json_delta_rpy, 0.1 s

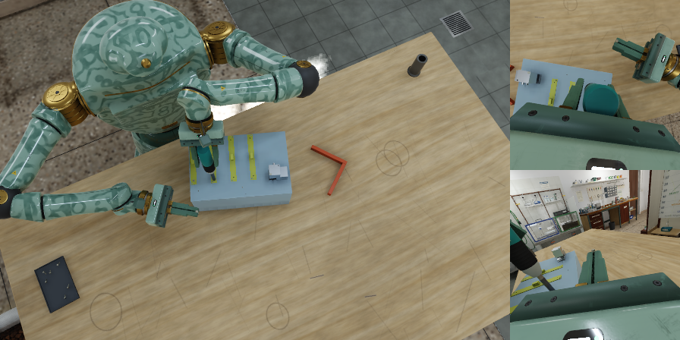R 551 -35 228, 58 82 -3, 82 -58 -1, 2. L 455 52 295, 47 -17 -86, -39 -92 -3, 41. Base. Camera 864 8 1384, -29 13 -95, 43 90 0

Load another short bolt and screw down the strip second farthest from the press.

{"right": {"grip": 0.00}}
